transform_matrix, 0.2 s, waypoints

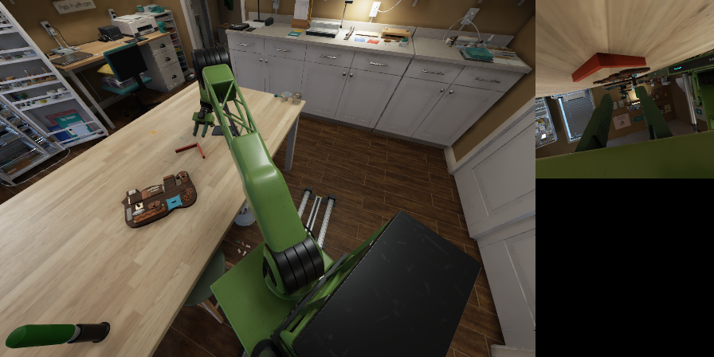R 873 -91 71, -59 71 -38, -77 -64 0, 40. Base. Camera -2 145 710, 48 -41 -78, -65 -76 0
matrix: 0.245 -0.766 -0.594 0.873 -0.287 -0.643 0.711 -0.091 -0.926 -0.004 -0.377 0.071; gripper: 0.040
base: 0.000 0.000 0.000

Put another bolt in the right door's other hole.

matrix: 0.245 -0.766 -0.594 0.873 -0.286 -0.643 0.710 -0.090 -0.926 -0.004 -0.377 0.071
base: 0.022 -0.046 -0.025
